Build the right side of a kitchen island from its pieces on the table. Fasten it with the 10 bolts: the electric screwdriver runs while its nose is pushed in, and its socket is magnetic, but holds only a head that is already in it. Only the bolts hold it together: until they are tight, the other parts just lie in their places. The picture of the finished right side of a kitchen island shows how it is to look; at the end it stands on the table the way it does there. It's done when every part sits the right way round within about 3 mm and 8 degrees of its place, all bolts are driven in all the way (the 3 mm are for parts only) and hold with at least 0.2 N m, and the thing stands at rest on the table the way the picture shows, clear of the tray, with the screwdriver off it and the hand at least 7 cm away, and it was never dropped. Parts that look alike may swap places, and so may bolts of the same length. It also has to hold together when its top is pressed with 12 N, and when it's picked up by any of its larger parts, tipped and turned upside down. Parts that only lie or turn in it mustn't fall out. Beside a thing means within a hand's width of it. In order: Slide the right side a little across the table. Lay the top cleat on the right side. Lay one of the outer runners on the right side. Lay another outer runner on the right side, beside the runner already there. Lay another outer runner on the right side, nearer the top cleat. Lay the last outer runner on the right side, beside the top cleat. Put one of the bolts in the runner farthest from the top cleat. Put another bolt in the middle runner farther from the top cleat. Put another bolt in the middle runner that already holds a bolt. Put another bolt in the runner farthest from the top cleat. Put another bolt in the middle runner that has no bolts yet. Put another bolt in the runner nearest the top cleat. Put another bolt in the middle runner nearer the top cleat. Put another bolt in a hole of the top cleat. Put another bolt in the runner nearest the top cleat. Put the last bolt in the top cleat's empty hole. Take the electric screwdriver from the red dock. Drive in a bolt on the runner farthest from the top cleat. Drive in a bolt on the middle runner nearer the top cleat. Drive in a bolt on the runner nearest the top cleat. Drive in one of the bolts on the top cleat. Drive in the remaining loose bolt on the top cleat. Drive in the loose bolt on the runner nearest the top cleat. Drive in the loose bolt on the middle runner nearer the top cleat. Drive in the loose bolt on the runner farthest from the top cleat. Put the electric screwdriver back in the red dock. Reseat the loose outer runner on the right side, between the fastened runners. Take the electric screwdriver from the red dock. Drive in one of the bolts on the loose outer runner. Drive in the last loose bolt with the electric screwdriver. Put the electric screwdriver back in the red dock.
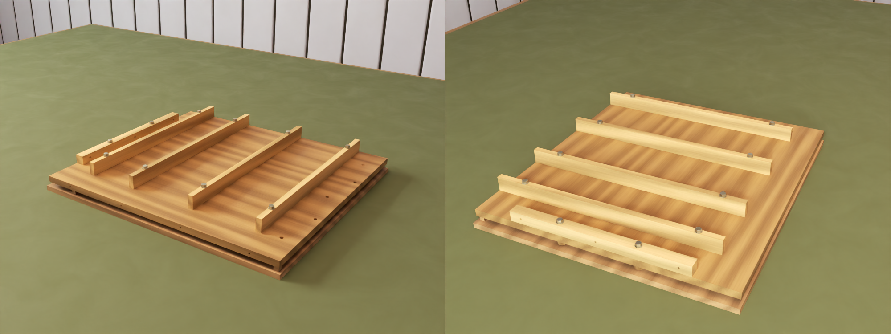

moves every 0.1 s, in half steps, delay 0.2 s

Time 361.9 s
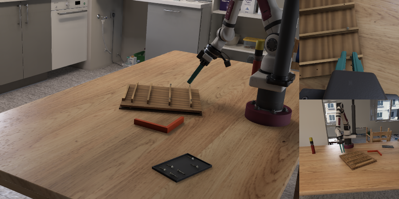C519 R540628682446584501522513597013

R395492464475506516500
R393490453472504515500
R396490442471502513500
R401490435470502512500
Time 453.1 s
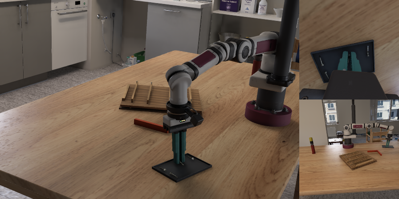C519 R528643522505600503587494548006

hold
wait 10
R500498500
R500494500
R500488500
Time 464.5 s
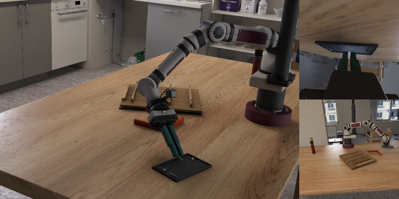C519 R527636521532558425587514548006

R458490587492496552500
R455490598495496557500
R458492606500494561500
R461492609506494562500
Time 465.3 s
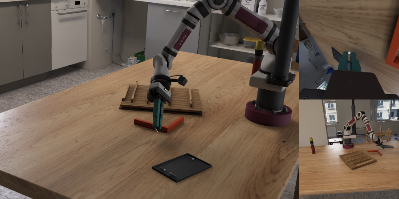C519 R508632561487565425546571553006

R477490615533490550500
R481490618538490547500
R487492619542488542500
R490492621545486535500
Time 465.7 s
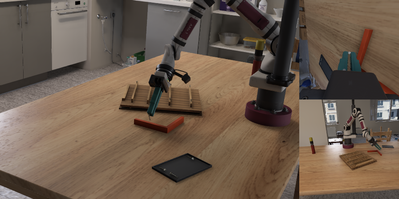C519 R502630586467571438516569570006

R493492622548486532500
R496492623552484527500
R499492620555482520500
R503494616553482514500
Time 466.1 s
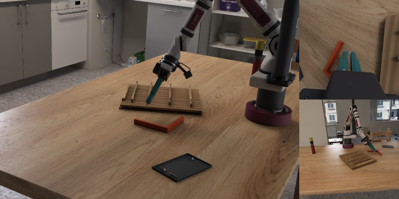C519 R500628612454578458494545589006

R505496603547484508500
R506498586541488505500
R505502561532492502500
R503508538521494499500
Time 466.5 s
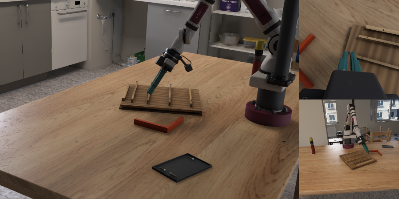C519 R501627634452585479480513597006

R500510519
R500508507504500500500
hold
R500500500
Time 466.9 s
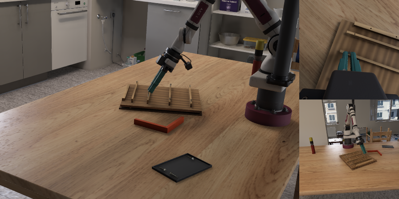C519 R501628639452587485477504597006

hold
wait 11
R500502500
R500508500
R500510500
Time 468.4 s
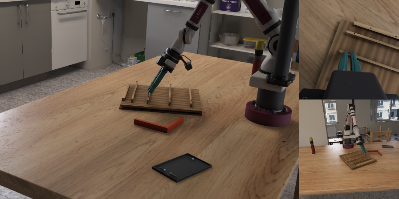C519 R501629639452587486477503597006

R500508500
hold
hold
R500504500500500500500
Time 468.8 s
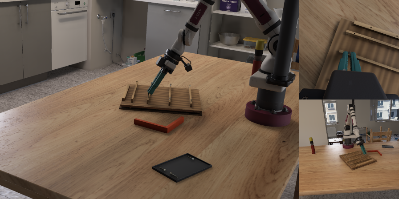C519 R501630639452587486477503597006

hold
hold
hold
hold
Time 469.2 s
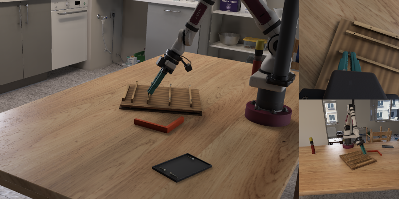C519 R501629639452586486477503597006

hold
R500500500
R500496500
R501494497
R501496494
hold
R501500497
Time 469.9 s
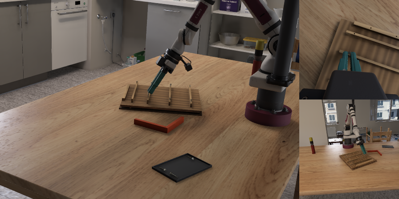C519 R501629639452587486477503597006

hold
hold
hold
hold
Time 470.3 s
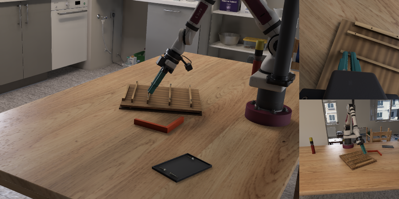C519 R501629638452587486477503597006

hold
R500504500
R500508500
R500508500
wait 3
